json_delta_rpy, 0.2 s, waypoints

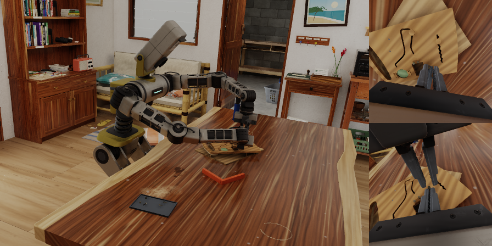R 544 113 56, -16 85 -50, 98 18 0, 2. L 544 131 87, 2 -7 -100, 98 18 0, 13. Base. Camera 888 -1469 669, -37 88 -31, 91 41 6

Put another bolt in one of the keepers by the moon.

{"right": {"position": {"x": 0.1, "y": 0.0, "z": 0.0}, "grip": 0.00}, "left": {"position": {"x": -1.5, "y": 0.0, "z": -5.9}}, "base": {"forward": -0.1, "left": 0.0, "turn_left": 0.0}}
